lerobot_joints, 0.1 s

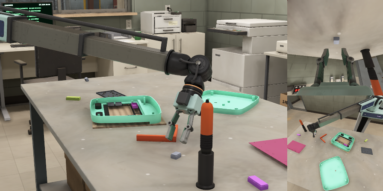R joints 47 81 283 283 -35 -90 106, 628 -808 62, -50 -28 -82, 50 -87 -1, 38. Torso joints 675. Base. Camera 70 -1856 473, 38 89 -23, 92 -40 -1
{"j1.pos": 47.0, "j2.pos": 81.2, "j3.pos": 283.5, "j4.pos": 283.2, "j5.pos": -34.7, "j6.pos": -90.5, "j7.pos": 105.6, "grip.pos": 40, "t1.pos": 675.0, "forward.pos": 0.0, "left.pos": 0.0, "turn_left.pos": 0.0}

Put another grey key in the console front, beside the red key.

{"j1.pos": 46.9, "j2.pos": 80.9, "j3.pos": 284.2, "j4.pos": 283.9, "j5.pos": -35.1, "j6.pos": -90.3, "j7.pos": 106.0, "grip.pos": 37, "t1.pos": 675.0, "forward.pos": 0.0, "left.pos": 0.0, "turn_left.pos": 0.0}
